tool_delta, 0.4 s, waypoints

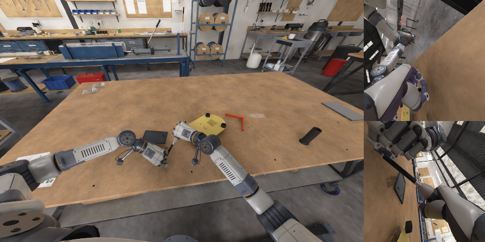R -25 491 469, -23 56 79, -89 -45 5, 0, tips 35 64 103, 20 38 67, 5 37 67, -9 32 63, -22 31 61. L -88 567 331, 42 82 39, -73 5 69, 0, tips 17 -41 106, 19 -53 107, 7 -45 63, -10 -43 56, -22 -42 51. Base. Head 12 42. Camera 581, 0 67 74, 100 0 0

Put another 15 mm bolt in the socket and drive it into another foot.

R505502499500501499500t499501499i501509490m500509491r499510488l500508485 L500500500t501497498i501504498m500500500r500500500l500500501 B500500500 E500500
